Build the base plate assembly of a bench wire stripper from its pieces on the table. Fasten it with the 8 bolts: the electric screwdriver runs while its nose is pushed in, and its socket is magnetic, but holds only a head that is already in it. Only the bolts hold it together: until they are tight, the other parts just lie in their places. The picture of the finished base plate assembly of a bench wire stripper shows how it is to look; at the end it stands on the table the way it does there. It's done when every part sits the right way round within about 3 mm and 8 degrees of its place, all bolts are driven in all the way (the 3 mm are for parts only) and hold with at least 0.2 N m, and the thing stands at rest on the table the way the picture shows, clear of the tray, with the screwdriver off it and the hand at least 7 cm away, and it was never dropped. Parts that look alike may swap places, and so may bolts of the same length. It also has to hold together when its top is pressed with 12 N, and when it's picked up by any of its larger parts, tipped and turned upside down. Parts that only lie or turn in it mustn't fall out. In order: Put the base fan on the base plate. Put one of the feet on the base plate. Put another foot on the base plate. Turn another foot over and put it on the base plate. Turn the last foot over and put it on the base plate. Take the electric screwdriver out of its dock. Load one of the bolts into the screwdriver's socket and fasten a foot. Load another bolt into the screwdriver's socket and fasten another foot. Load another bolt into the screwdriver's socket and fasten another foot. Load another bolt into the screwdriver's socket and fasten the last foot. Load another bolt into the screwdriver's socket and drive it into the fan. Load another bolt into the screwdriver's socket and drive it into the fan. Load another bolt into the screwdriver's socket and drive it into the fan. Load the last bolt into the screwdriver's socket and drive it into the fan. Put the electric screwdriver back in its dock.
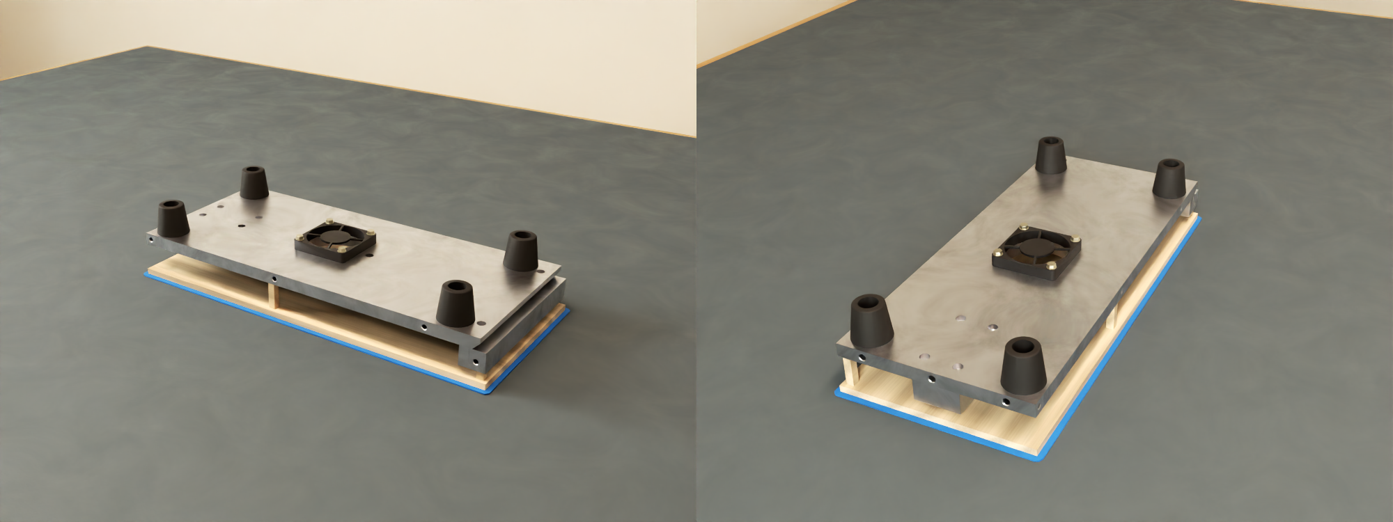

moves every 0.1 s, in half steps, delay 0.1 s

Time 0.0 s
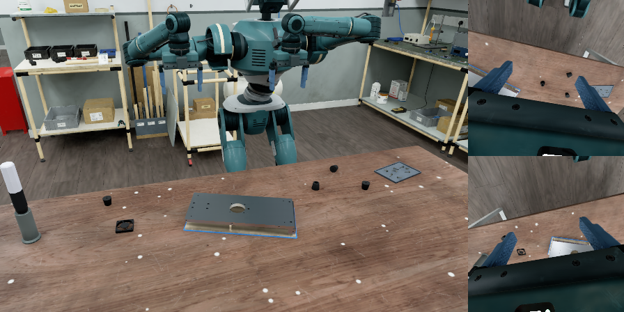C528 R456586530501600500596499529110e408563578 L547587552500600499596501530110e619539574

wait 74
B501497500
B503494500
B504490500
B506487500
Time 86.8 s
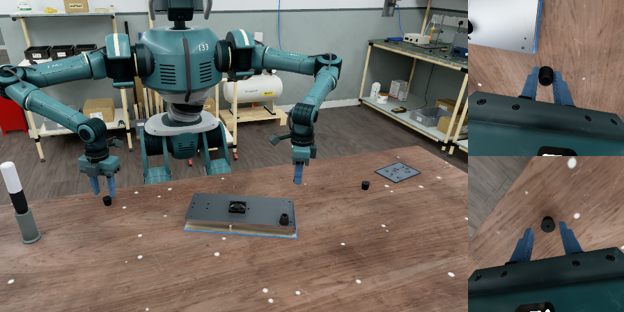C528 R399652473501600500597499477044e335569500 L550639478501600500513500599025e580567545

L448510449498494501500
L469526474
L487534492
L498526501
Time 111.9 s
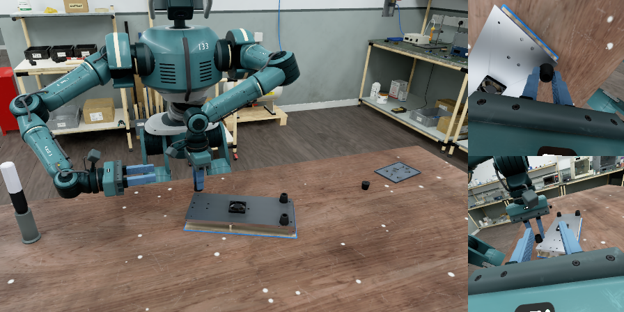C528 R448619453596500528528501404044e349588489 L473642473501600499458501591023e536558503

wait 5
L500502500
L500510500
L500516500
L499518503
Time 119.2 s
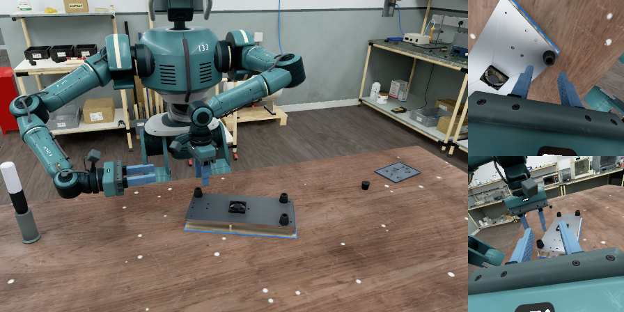C528 R448619453596500528528501404044e349588489 L478637474501600499452501588044e543559506

L607502520502470499500
L607502520502470499500e576490560
L605504521500470500500
L607506520500470500500
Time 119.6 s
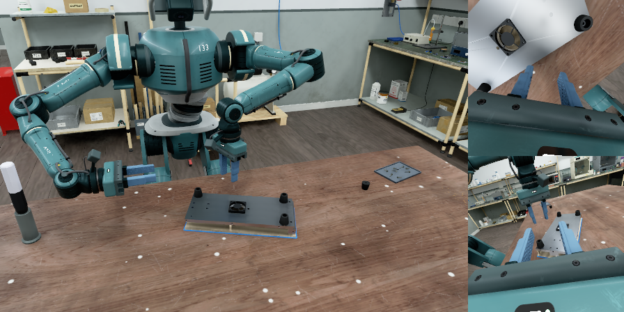C528 R448619453596500528528501404044e349589489 L497636477500600500437500578044e560558518

L607506520502470499500
L605504519502470499500
L602500518499470498500e547494569
L603500520499470498500
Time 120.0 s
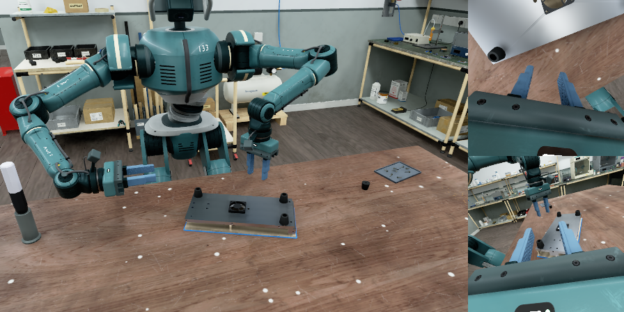C528 R448619453596500528528501404044e349589489 L522637482500600500420500560044e573558533

L601504520500470500500
L603508521502470499500
L603502521500470500500
L608500522499470498500
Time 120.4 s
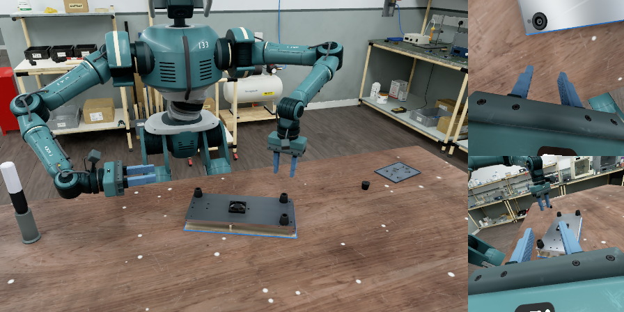C528 R448619453596500528528501404044e350587489 L544638486500600500409500541044e581558548

L607496520499472498500
L609494520502470499500
L610496522500470500500
L606502523500470500500
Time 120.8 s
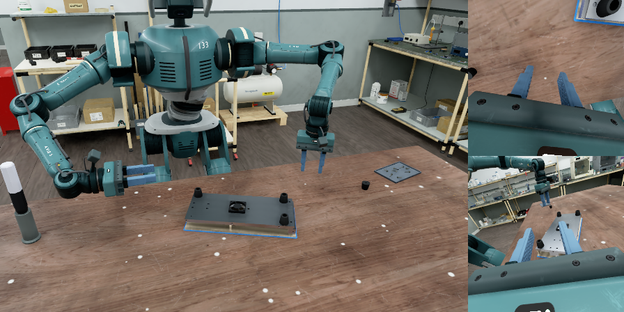C528 R448619453596500528528501404044e350587489 L567637491500600500402500520044e585559561

L603508520500470500500
L605508519502470499500
L603504521501472497500
L602500522499470498500
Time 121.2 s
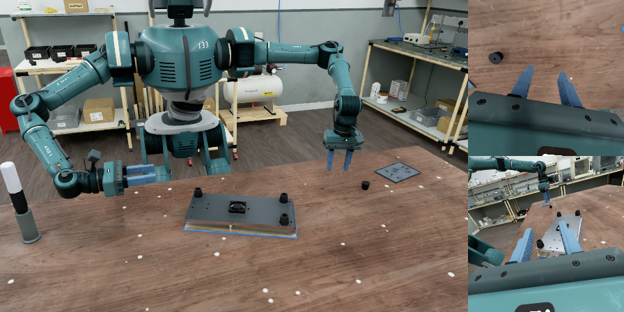C528 R448619453596500528528501404044e350587489 L590638495500600500400500498044e586561568

L605500521499470498500e501498502
Re496506499 L595518516500474500500
L568548510500480500500e498512473
L540564506499488498500
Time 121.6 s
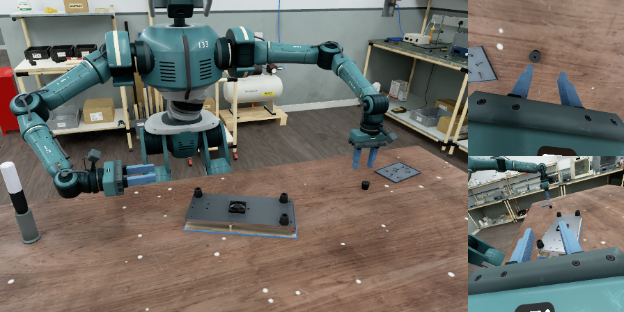C528 R448619453596500528528501404044e350587489 L611639500500600500403500477044e586562568

L516556499499494498500
L501544502
L497520499
hold
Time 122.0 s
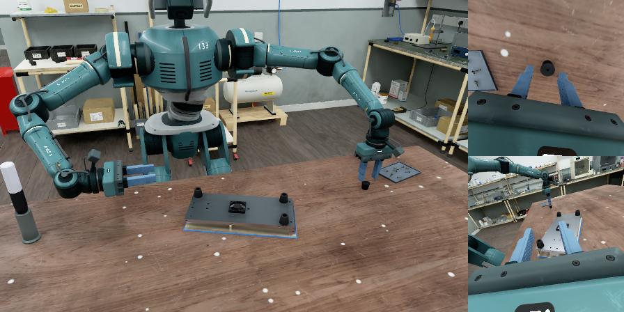C528 R448619453596500528528501404044e349587489 L617651501500600501404500471044e586565563

hold
hold
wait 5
L500504500
L496514501
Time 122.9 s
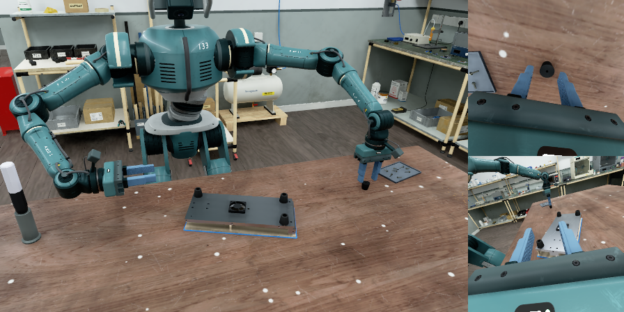C528 R448619453596500528528501404044e349587489 L616652501500600501404500471044e585566563

L494520500499500498500
L496520499
L500516500
hold
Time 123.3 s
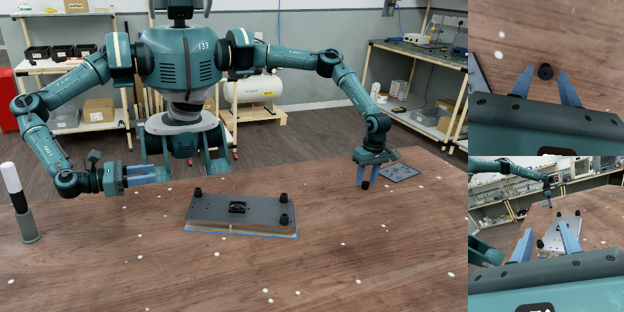C528 R448619453596500528528501404044e349587489 L615655501501600500404501471044e585567562

hold
hold
L498500501500500500460
L500500500500500500460
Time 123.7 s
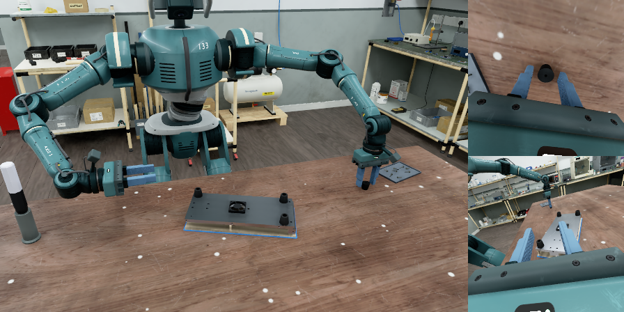C528 R448619453596500528528501404044e349587489 L616656501501600500404501471044e585567562

L500500500500500500460
L500500500500500500466
hold
hold
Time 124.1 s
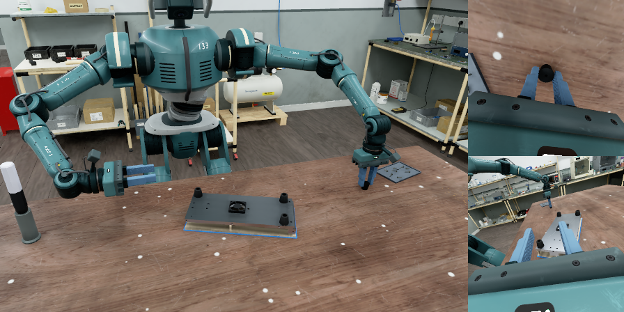C528 R448619453596500528528501404044e349587489 L615656501501600500404501471026e585567562

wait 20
R503500501503500501500 L500492500
R511500503509500503500 L499468503499502503500
R521498506518500505500 L498444501
R530498509527500506500 L495432497499504504500
R541500510535500510500 L489432493500506506500
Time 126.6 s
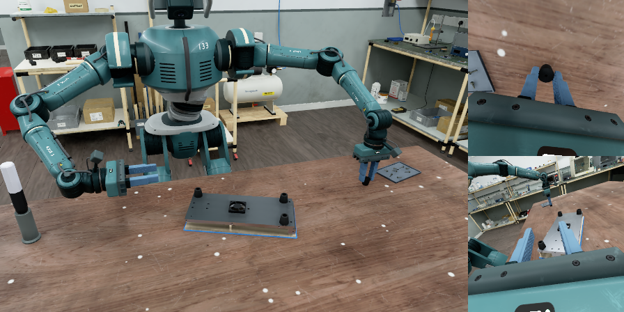C528 R450619454596500528528508404044e350587488 L615650501500600499404500472026e586565565

R550502513544500513500 L480442492497508509500
R559500519554500516500 L465454490494512513500
R569502524563500520500 L443468487488522521500
R574502522570500522500 L424478480481532527500
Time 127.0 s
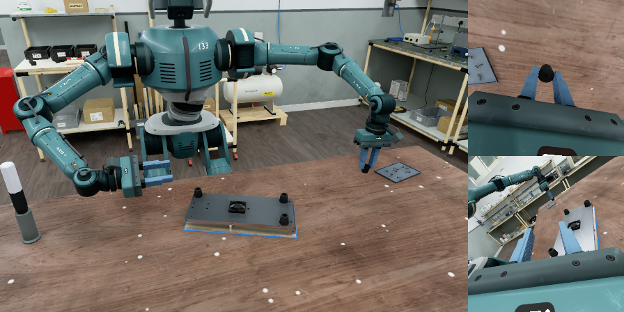C528 R458619456596500528527535410044e354588485 L612639500495600498403495477026e586562569

R578502521574500522500 L407486473479538534500
R577500517574502522500e544496467 L395486466476540537500
R572498515572502521500 L386488465476540537500e499504492
R568498514566500521500 L385488468474540536500
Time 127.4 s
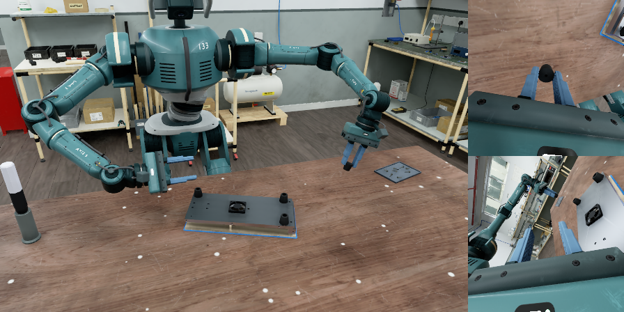C528 R474618462596500529518578439044e363589479 L595634495474596489404474502026e587563571

R560500517556500518500 L385484468469538535500
R550504518547500514500 L385484468465534534500
R540500514537500511500 L389480468460530534500
R531500511528500508500 L392480470458530532500
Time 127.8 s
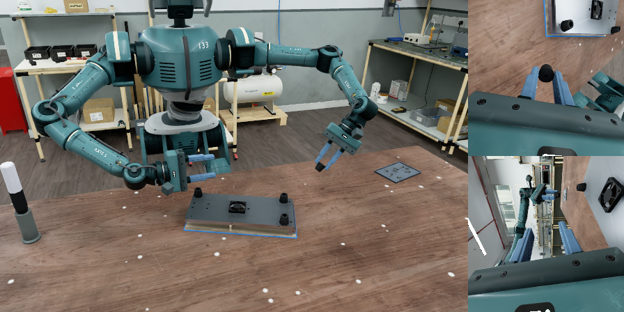C528 R488618465596501529505598481044e372588474 L571631487446582482418455536026e586565569

R520500508519500507500 L391480468458530532500e498518480
R510500505512502505500 L391478468457528530500
L394474465455524529500
L397476468453520530500
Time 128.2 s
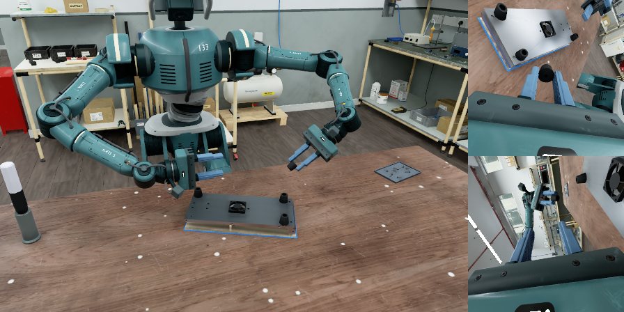C528 R494618467596501529499600499044e375588473 L547627480424560474441453566026e586569566

R500500500 L396480470451516530500
L394482471448512529500
L395482475448510527500e481552468
L403484479454508525500
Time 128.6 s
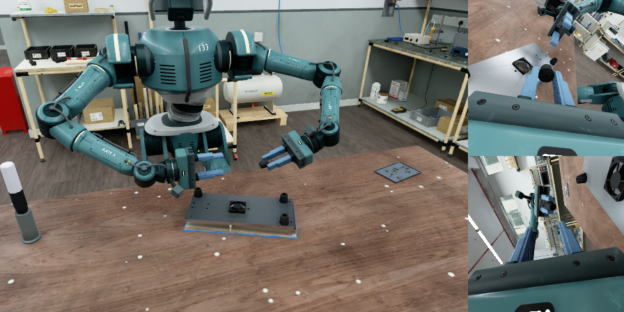C528 R494618467596501529499600500044e375588473 L522621473409529469462473588026e583578560

L419484482461508521500
L436488485468506517500
L458490488478504511500
L475496493488502508500
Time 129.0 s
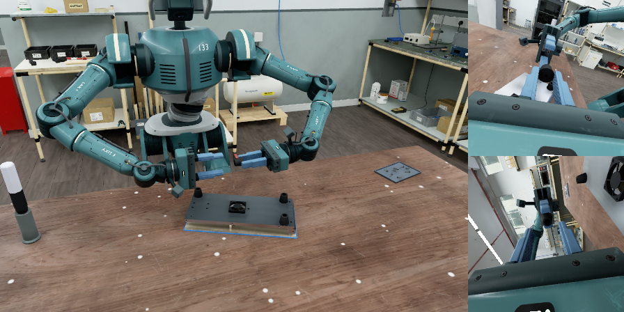C528 R494618467596501529499600500044e375588473 L504617469405505470469495595026e579589553

L491498497
hold
hold
hold
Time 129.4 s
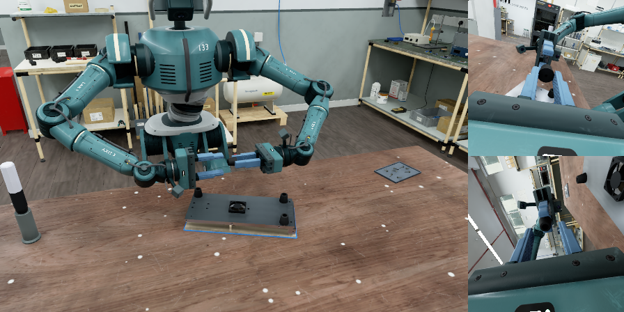C528 R494618467596501529499600500044e375588473 L501617468405500470470500595026e577592551

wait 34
R503500501
R512498505
R524496509501500497500
R526498510
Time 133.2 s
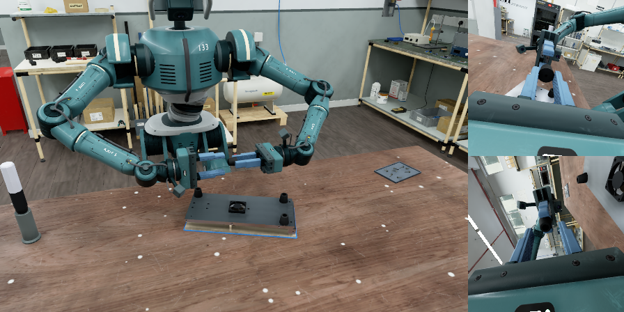C528 R495617468596501529499600500044e376588473 L501617468405500470470499595026e577592551

R522500510
R519500507
R518500505
hold
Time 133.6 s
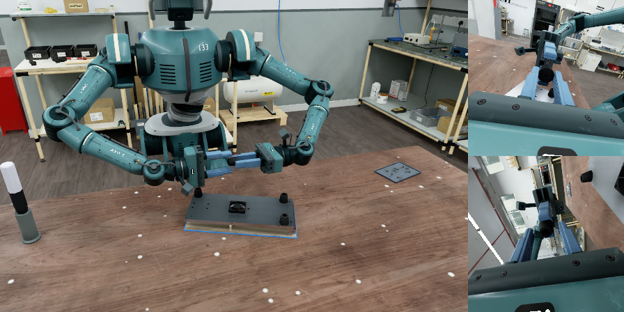C528 R500617470596500529500600501044e379590472 L501617468405500470470499595026e577592551

R504500501
hold
R500500500500500500460
R500500500500500500460
R500500500500500500460
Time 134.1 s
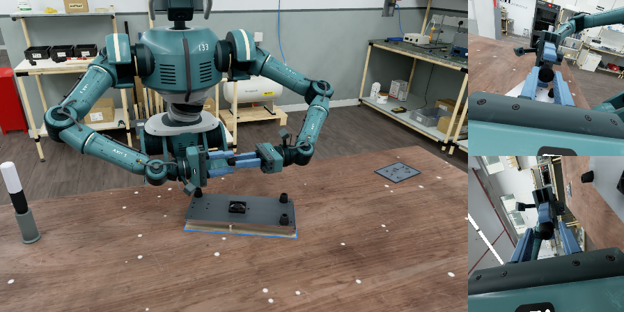C528 R501617470596500529500600501039e381591472 L501617468405500470470499595026e577592551

R500500500500500500466
hold
hold
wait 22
L500500500500500500515
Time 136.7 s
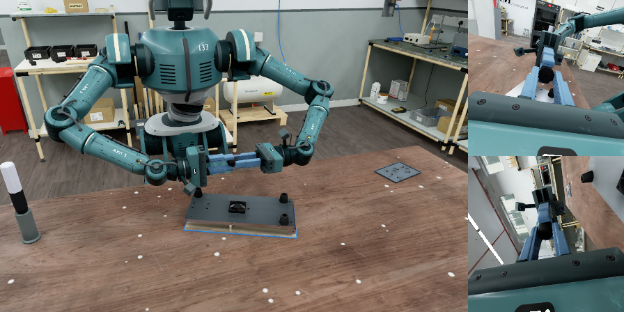C528 R501617470596500529500600501023e381591472 L501617468405500470470500595026e577592551

hold
hold
hold
R495502497498500501500 L507500502
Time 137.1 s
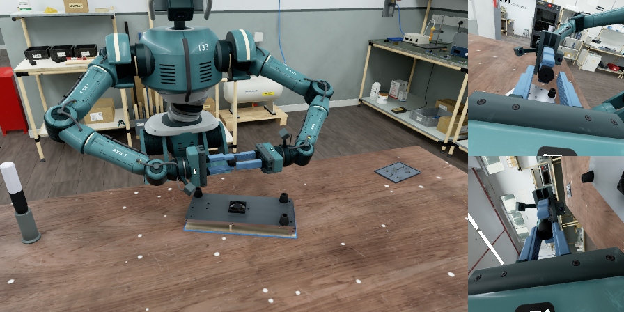C528 R501617470596500529500600501023e381591472 L501617468405500470470499595041e577592551

R483504493494500502500 L526500509
R474504490486498502500 L547500514
R476506491472496503500e486474496 L556500518499500498500
R483508493458494505500 L554502518498502492500
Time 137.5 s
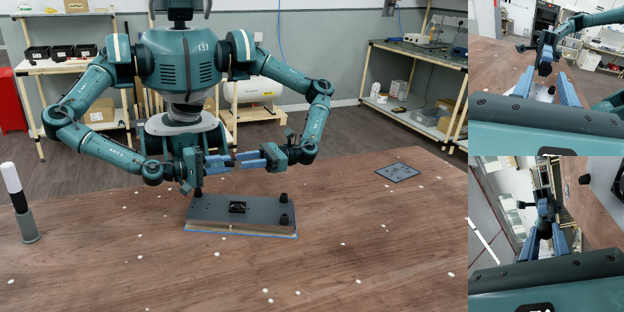C528 R499618469596502529499600498023e378589472 L505617469405500470470499595041e578591554

R489510493444494508500 L541504516491504480500
R489512491432492509500 L530508516485506467500
R486514490423486510500 L529510518481510454500
R481514487417480510500 L536514520477512442500
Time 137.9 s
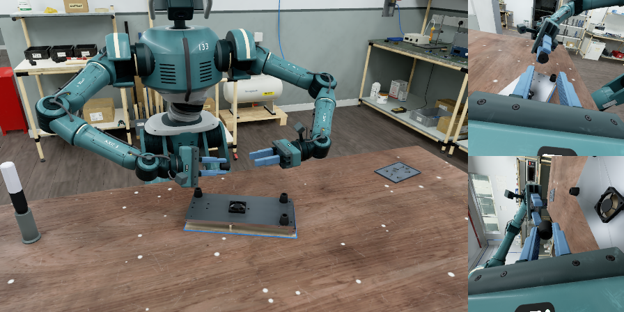C528 R495620467594518529496591458023e377582471 L515617474405511472473509596041e581586558

R481516485418474512500 L545516521472514433500e518442524
R480516483418470512500 L552518525471518428500
R480518483420464513500 L555516527474528424500
R477518482423460514500e520440489 L553514529478536425500
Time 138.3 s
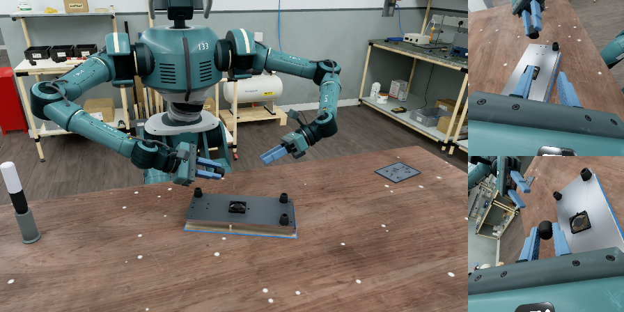C528 R491624464587542527503549413023e377571469 L524621479417549476494536593041e585575563

R477516480425456516500 L557510528480540424500
R479516481429452514500 L559510527484542425500
R479514481432446516500 L560508529492546429500
R477514482437444518500 L555506528501548437500
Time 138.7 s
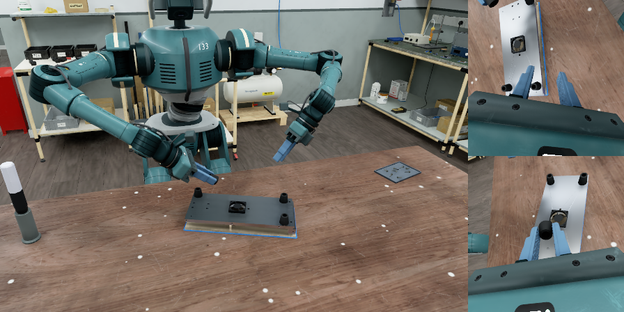C528 R486628460575562523527504404023e381560467 L534623484444581484535541584041e586567564

R476514485439440520500e531454498 L550504524506544446500e496478476
R479512486441436519500 L542502520504538455500
R477512482445432520500 L535500516503530463500
R477512482452430522500 L525500511504522472500
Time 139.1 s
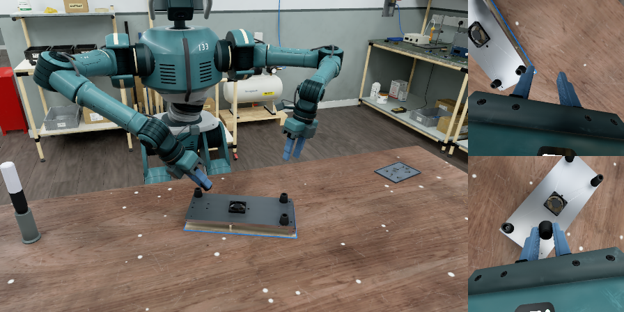C528 R481631455554582517570467437023e387552466 L546625491484599496576515564041e585563561

R477512482457428524500 L514502506502514480500
R478512484460426525500e540478500 L508504504501510489500
R476512485466424526500 L503502503501504496500
R476512485473424528500
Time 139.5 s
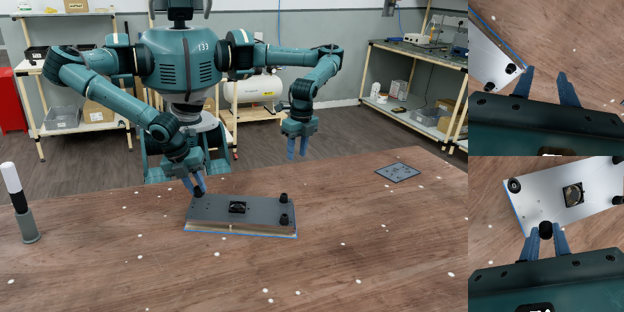C528 R477633451535593512593467485023e394548466 L549625492498600499584502554041e585562559

R481510485479432526500
R484512488482440523500
R487522492485452519500e532500502 L500500500500500500500
R487532494490462514500
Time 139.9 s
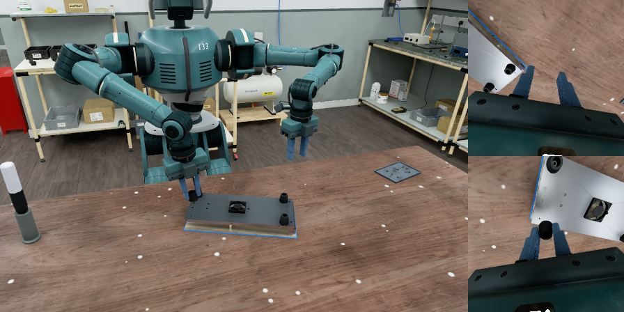C528 R473635448512599506591486540023e402548466 L550625493500600499584501553041e585562559

R492534496495472510500
R495530497498482507500
R497518499
hold
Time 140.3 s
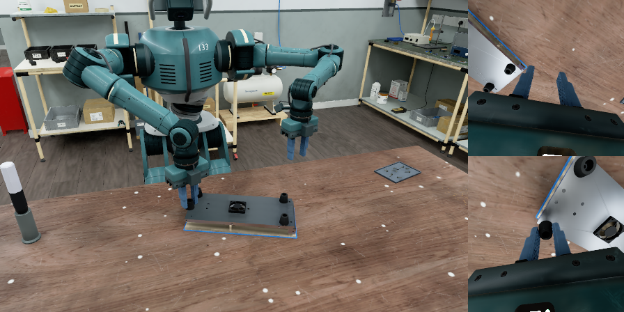C528 R470642446501600501577498563023e407550466 L550625493500600499585501553041e585562559

hold
R501500502500500500500
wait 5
R502504499
R504512501
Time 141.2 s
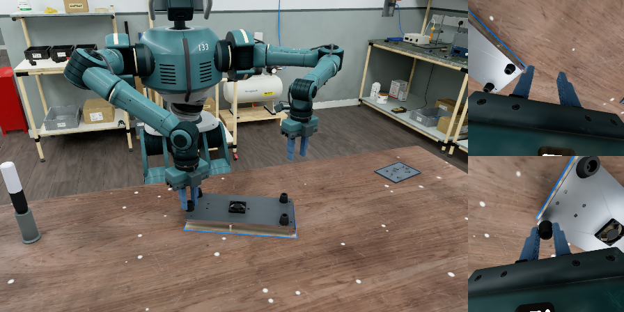C528 R470643446501600501577499564023e407551466 L550625493500600499584501553041e585562559

R504518501
R503520501
R503516501
R502512499
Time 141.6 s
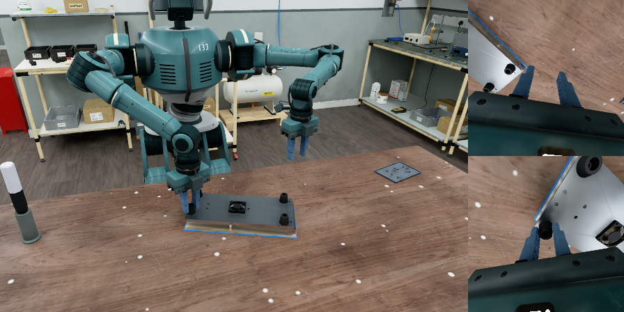C528 R471646447501600501577499564023e408553466 L550625493500600499584501553041e585562559

R500508500
R500508500
hold
R500504500
